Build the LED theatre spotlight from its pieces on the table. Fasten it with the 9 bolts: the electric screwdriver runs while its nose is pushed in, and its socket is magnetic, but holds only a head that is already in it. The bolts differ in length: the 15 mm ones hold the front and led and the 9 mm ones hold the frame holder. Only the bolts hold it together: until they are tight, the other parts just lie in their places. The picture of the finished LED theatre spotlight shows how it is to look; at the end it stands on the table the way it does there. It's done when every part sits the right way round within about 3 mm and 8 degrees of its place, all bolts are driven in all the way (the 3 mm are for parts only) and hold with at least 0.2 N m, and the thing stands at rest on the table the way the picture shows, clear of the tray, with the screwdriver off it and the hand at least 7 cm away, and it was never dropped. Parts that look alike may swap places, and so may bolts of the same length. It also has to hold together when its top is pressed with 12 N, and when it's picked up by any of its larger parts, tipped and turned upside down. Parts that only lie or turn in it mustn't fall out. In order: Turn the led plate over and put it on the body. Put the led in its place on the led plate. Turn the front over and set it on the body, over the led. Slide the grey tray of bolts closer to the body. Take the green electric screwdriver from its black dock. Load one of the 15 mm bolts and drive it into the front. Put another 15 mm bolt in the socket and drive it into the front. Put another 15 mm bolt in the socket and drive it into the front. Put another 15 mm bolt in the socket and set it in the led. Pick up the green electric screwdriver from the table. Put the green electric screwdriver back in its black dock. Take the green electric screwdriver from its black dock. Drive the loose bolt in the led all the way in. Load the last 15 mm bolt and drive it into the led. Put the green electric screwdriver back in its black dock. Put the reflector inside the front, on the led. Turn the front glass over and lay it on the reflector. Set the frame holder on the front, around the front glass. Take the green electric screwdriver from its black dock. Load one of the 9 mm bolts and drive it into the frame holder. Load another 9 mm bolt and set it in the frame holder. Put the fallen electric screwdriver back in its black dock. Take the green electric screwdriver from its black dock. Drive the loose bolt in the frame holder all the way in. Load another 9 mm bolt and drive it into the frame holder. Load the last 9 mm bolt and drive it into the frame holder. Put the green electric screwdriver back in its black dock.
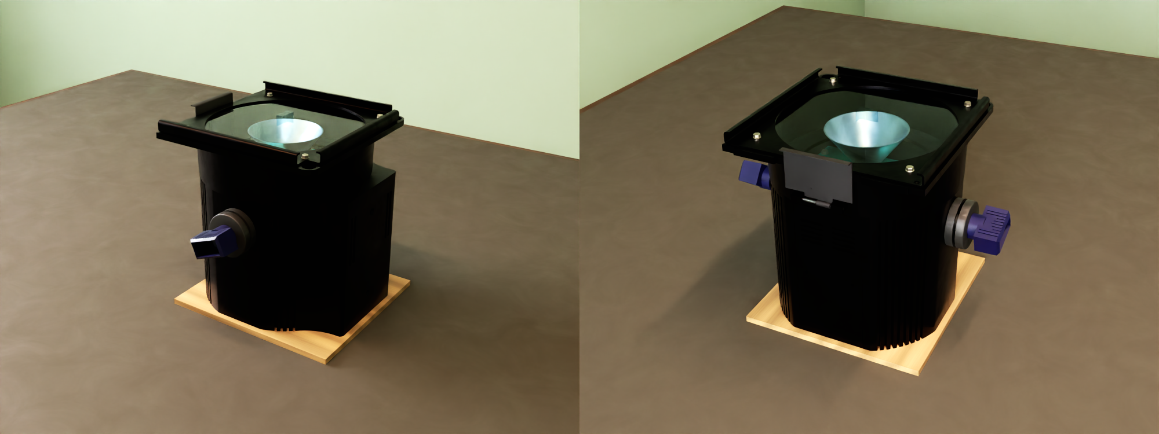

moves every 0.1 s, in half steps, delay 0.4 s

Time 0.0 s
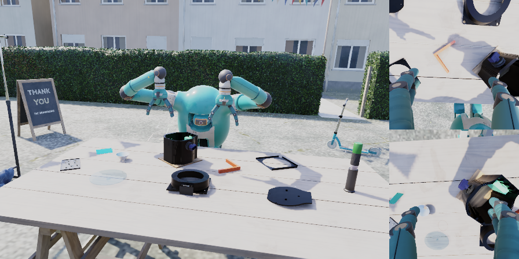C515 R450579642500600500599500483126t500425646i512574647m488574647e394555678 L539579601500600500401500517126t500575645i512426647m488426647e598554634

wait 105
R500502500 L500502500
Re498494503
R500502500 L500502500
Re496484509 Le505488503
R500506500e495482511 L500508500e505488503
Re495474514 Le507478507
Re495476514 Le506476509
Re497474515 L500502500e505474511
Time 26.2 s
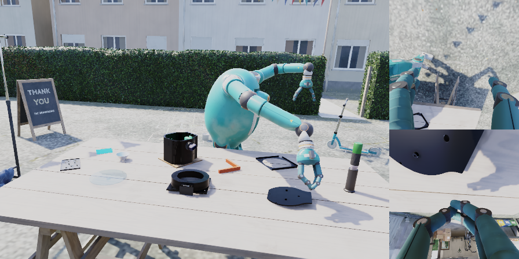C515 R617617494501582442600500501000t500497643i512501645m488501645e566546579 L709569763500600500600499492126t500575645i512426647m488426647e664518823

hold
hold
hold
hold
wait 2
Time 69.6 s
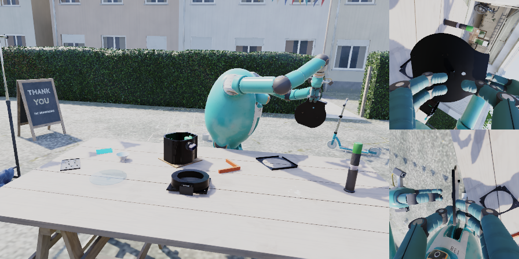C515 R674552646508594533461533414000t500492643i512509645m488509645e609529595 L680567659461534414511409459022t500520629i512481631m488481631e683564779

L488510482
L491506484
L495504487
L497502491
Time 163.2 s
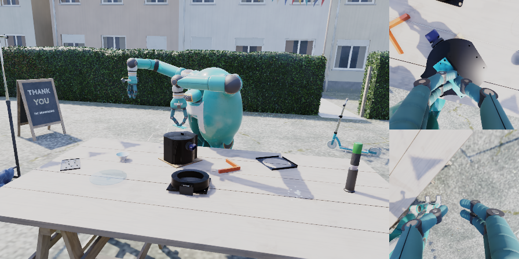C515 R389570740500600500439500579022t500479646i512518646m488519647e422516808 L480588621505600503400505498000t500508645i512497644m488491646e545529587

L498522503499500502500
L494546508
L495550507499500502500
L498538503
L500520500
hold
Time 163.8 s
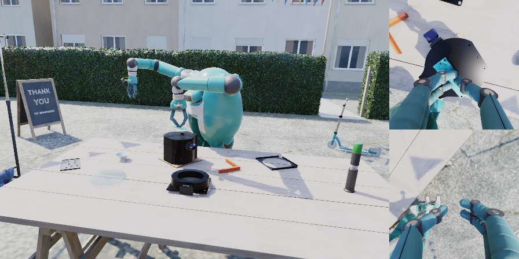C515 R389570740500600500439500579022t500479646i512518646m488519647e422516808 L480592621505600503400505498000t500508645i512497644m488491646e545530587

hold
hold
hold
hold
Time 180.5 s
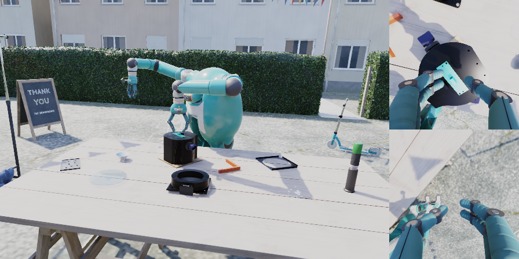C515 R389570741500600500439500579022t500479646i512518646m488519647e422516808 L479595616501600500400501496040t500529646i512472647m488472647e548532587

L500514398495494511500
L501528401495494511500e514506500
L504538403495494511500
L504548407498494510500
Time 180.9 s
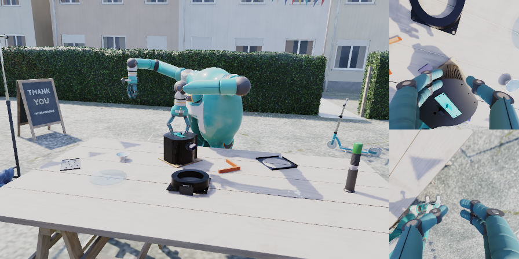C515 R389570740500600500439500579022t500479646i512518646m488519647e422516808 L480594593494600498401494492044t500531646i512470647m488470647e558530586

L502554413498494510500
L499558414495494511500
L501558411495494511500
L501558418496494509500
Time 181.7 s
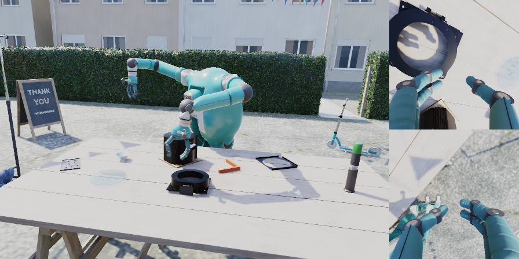C515 R389570740500600500439500579022t500479646i512518646m488519647e422516808 L480612552479597492404478484044t500531646i512470647m488470647e560540586

L499512502
hold
hold
hold
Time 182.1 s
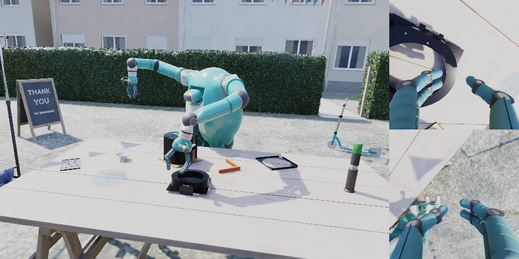C515 R389570740500600500439500579022t500479646i512518646m488519647e422516808 L481623541474596490406473481044t500531646i512470647m488470647e556547587

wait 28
L500502500
L501508498
L503516500
L503522500
L501524498
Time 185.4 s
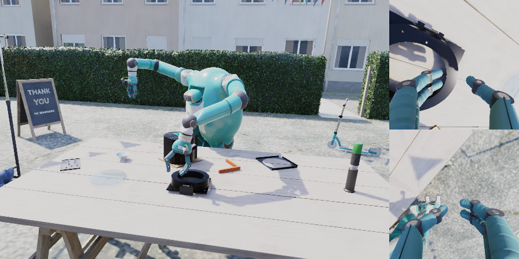C515 R389570740500600500439500579022t500479646i512518646m488519647e422516808 L481624541474596489406473481044t500531646i512470647m488470647e555548587

L500526497
L498526499
L501524498
L500520500t500496500i500504500m500504500
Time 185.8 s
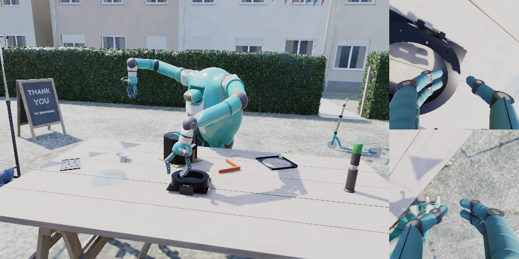C515 R389570740500600500439500579022t500479646i512518646m488519647e422516808 L481627541474596489406473481044t500531646i512470647m488470647e555549587

L496512499t500495500i500505500m500505500
L491502499t500492500i500508500m500508500
L490498498t500490500i500509500m500509500
L490500498t500494499i500504499m500504499
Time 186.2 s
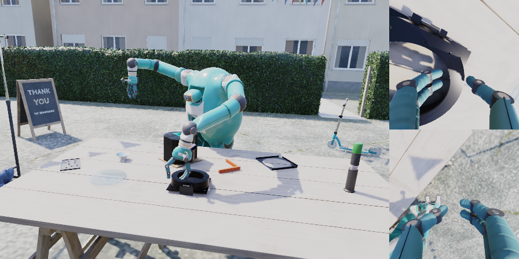C515 R389570740500600500439500579022t500479646i512518646m488519647e422516808 L481633540474596490406473481044t500531646i512470647m488470647e553552588

L490500498t500488496i500510497m500510497
L491500499t500481492i500516495m500516495
L496500499t500479491i500517494m500517494
Lt500484493i500513496m500513496
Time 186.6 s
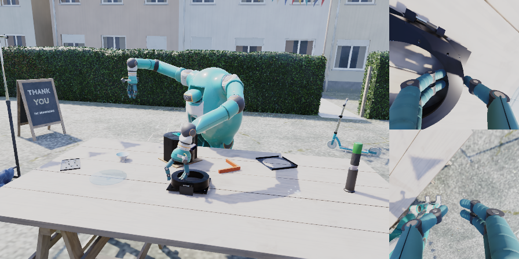C515 R389570740500600500439500579022t500479646i512518646m488519647e422516808 L480634540474596489406473481028t500523646i512478647m488478647e551554588

Lt500486494i500510497m500511497
Lm500511496
Lt500485493i500511496m500512496
L500500500t500484492
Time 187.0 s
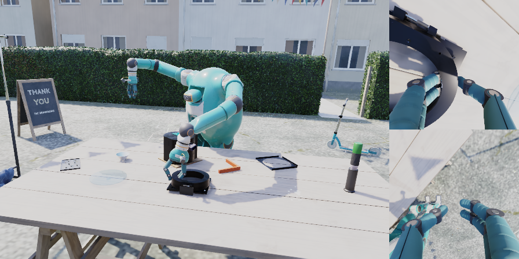C515 R389570740500600500439500579022t500479646i512518646m488519647e422516808 L477634540474596489406473481003t500510642i512490643m488490643e549554589

Lt500483492
Lm500512495
hold
Li500512495
hold
hold
hold
hold
Li500511495
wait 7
Lt500483491
hold
hold
hold
hold
hold
hold
Li500511496
hold
hold
L504490501498500506500
L510476502496500517500i500511495
L518458503495500528500
L524442504495500535500
L527436507493500539500
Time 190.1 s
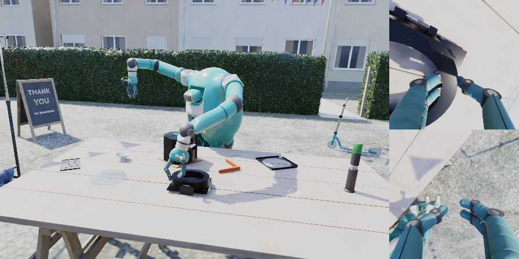C515 R389570740500600500439500579022t500479646i512518646m488519647e422516808 L478634540474596489406472482002t500510643i512491645m488491644e549554589

L527436507493500539500
L529440508493500539500i500512495
L530442506493500539500
L531448507493500539500
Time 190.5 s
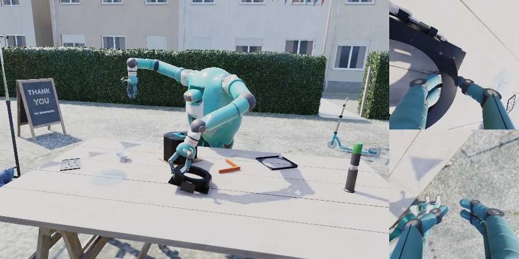C515 R389569740500600500439500579022t500479646i512518646m488519647e422516808 L481625541454588486414452483002t500510643i512491645m488491644e565550588

L531450507491500540500
L531456507493500539500e565516529
L530460506492500536500
L528464505491500538500e559570541
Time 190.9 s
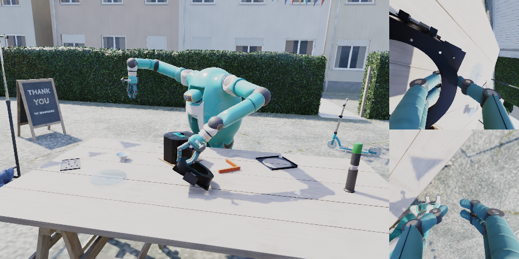C515 R389570740500600500439500579022t500479646i512518646m488519647e422516808 L487612542431570481431429486002t500509643i512491645m488490644e583543591

L531464505491500540500
L535468502491500540500i500513494
L537472504491498540500
L535472505491498540500
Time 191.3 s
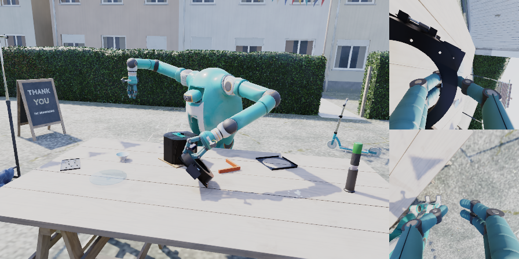C515 R389570740500600500439500579022t500479646i512518646m488519647e422517808 L494603544415547478454412491002t500509643i512491645m488490644e598547597

L537476506491500540500
L539474507490500539500
L541470507491500538500
L538468509494500533500
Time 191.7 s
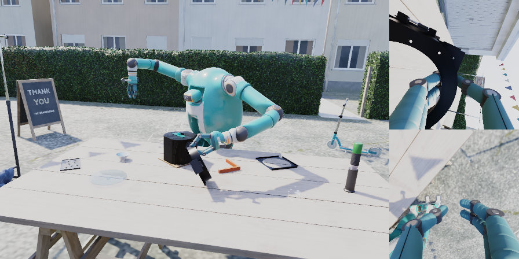C515 R389570740500600500439500579022t500479646i512518646m488519647e422516808 L501596545405518475482402496002t500509643i512490645m488490644e608568610

L529472508494500525500
L517482504496500517500
L506490502
hold
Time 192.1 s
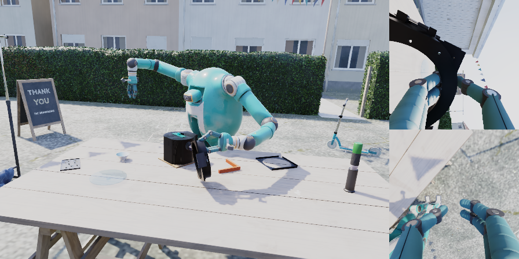C515 R389570740500600500439500579022t500479646i512518646m488519647e422516808 L510590546404489475510401503001t500509643i512491645m488490644e607587623

L499498502
hold
hold
hold
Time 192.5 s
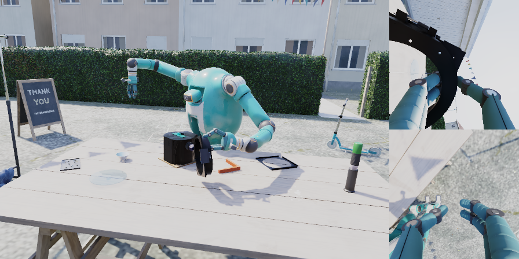C515 R389570740500600500439500579022t500479646i512518646m488519647e422516808 L514586547405479475520402505002t500509643i512490645m488490644e605593627

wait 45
L500496500
L500486500
R500498500500498500500t500497500i500504501m500504500 L495472504499502502500
R503494492495488497500t500493500i500508501m500507500 L483454517500508503500
R507490483489476495500i500507500 L469438534502514504500
R513484468480454491500 L458428546504520505500
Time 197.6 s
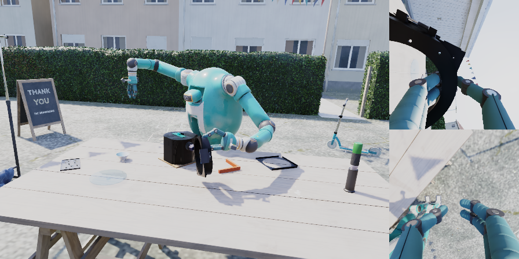C515 R389570740500600500439500579022t500479646i512518646m488519647e422516808 L514586547405480475520402505002t500509643i512491645m488490644e605593627

R520480453469434488500 L449422552504524505500
R523478443462422491500 L448420554505526503500e502460465
R523476438457420495500 L452420555505526503500
R523476438452420498500 L452424555504526505500
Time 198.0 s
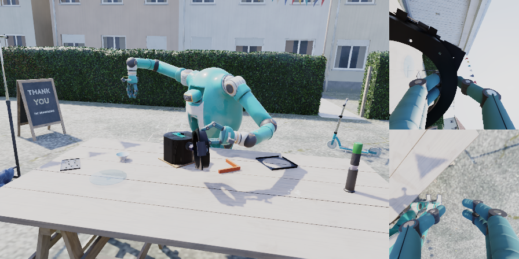C515 R390568738502600496432504573033t500474646i512524647m488524647e422516807 L510577551404478480522402503002t500509643i512491645m488490644e607589625

R525478439450422502500 L448432557505526503500
R522476440447426509500 L442444562503524502500
R521476439442428513500 L436460567503524502500m500514494
R520476440440430517500 L431474571503526502500e462490467
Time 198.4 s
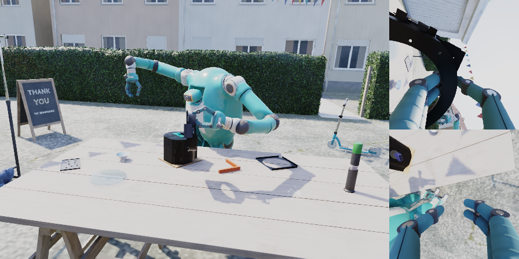C515 R395563726516595475405522523036t500473646i512526646m488526647e421518806 L499560563403476497524403495002t500509643i512491645m488490644e607582618

R520476440436434521500e488530486 L427482573504526501500
R523478438434440525500 L425486577504526501500
R525476439432444528500 L426484578504524501500
R525480439429450531500 L425488579504524501500
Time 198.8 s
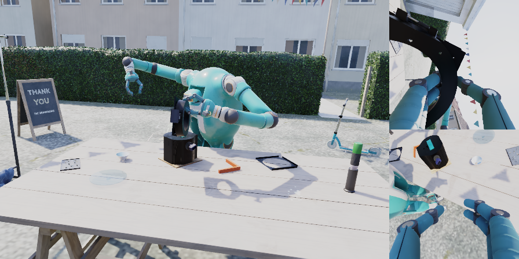C515 R401558712533582453409513460036t500473646i512526646m488526647e418523803 L487549576405474515525404487001t500509643i512491645m488490644e602577611

R523480438426454533500 L425490579503526500500
R523480438425460538500 L426492578503526500500
R522478437423466541500e492574463 L429492575504524498500
R525478437421470543500 L429492575502524497500
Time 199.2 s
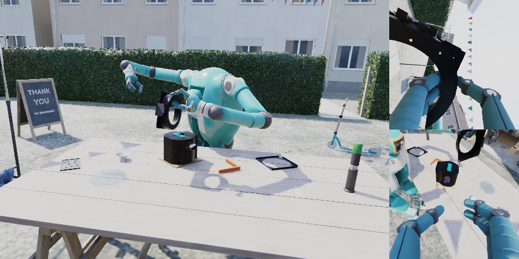C515 R406552698546562436438470427036t500473646i512526646m488526647e415532799 L470545593409472532522405480001t500509643i512491645m488490644e591577604

R525478437421476543500 L427492576502526497500
R525478437423484541500e506584443 L427492576502526497500
R527480436427490539500 L427490576502524497500t500484492
R533486438448496529500 L429486577502524497500
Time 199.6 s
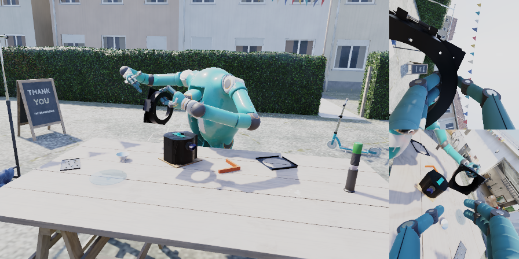C515 R410548686553539425470426440036t500473646i512526646m488526647e413547793 L456544609416472546518405474001t500509643i512491645m488490644e574578599

R536494442470500515500 L433486575502522497500
R533496452485500507500 L447488558502518497500
R525500464e497500476 L465494536500512497500e453484504
R515498481 L483496517
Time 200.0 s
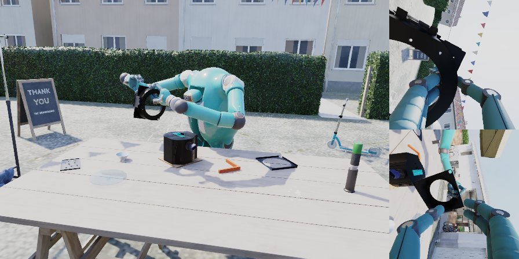C515 R417542670558507419508400497036t500473646i512526646m488526647e413565780 L438542628427473563509405469001t500509643i512491644m488490644e553577597

hold
R502502501 L502498501
hold
hold
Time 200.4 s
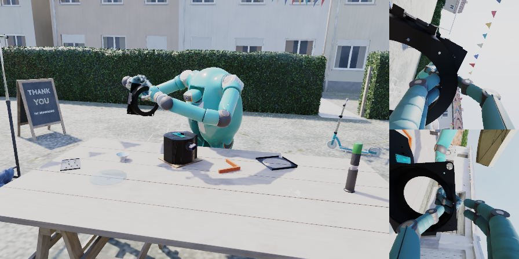C515 R423541659558500419516402512036t500473646i512526646m488526647e414570771 L427540641436473572503405468001t500509643i512491644m488490645e537574598

Li500512495
L500498500503500500500
hold
hold
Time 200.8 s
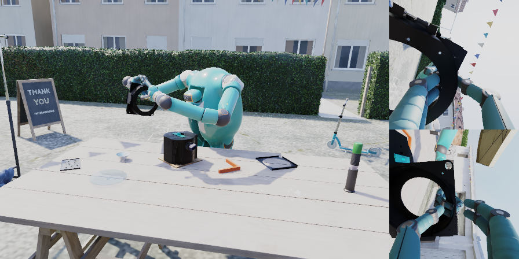C515 R424541659558500419516402511036t500473646i512526646m488526647e414570771 L426540642436474573503405468001t500509643i512491644m488490645e536573598

hold
Lt500484491
hold
hold
hold
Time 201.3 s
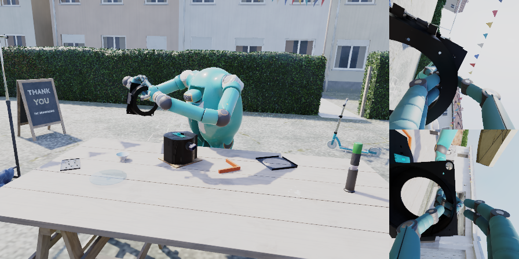C515 R424541659558500419516402511036t500473646i512526646m488526647e414570771 L426540641436473572502406467001t500509643i512491644m488490645e536574598

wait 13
Li500511495
hold
hold
hold
hold
hold
hold
hold
Li500511496
hold
hold
hold
hold
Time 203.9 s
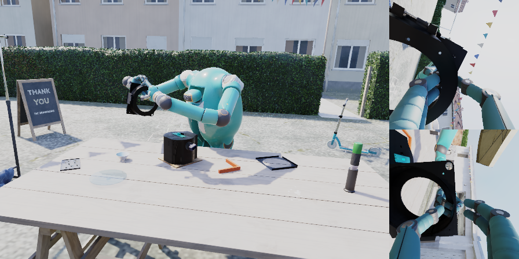C515 R424541659558500419516402511036t500473646i512526646m488526647e414570771 L426540641436473572502406467001t500509643i512491644m488490645e536574598

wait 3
R501500498502498501500
R501500488500492503500
R506498477500488503500
R514500473500490503500
R520500475
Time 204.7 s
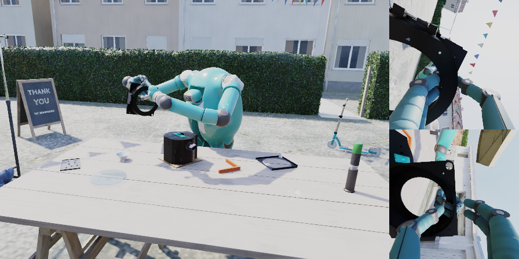C515 R424541659558500419516402511036t500473646i512526646m488526647e414570771 L426540641436473572502406467001t500509643i512491645m488490645e536574598

R519500479
R516500484
R508500491
hold
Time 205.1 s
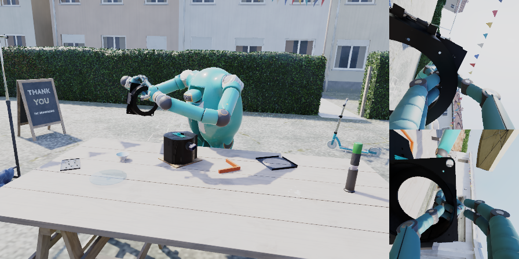C515 R425541655564502423517402512036t500473646i512526646m488526647e413568764 L426540641436473572502406467001t500509643i512491645m488490645e536574598

hold
Rt500506499i500495500m500494499
Ri500490500
Rt500506500i500495500m500494500
